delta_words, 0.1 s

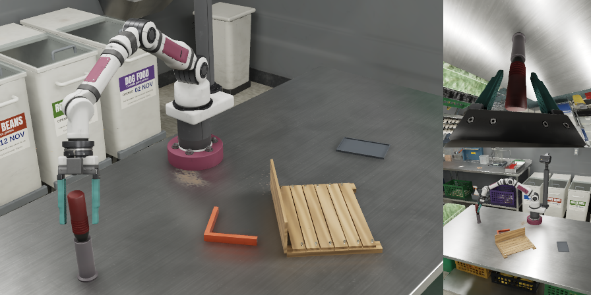R -336 795 1230, -1 89 -46, 100 -1 -3, 60. Camera 952, -1 45 89, 100 3 0

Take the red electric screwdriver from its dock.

R down 7 near 4 tipaway 0 close 40
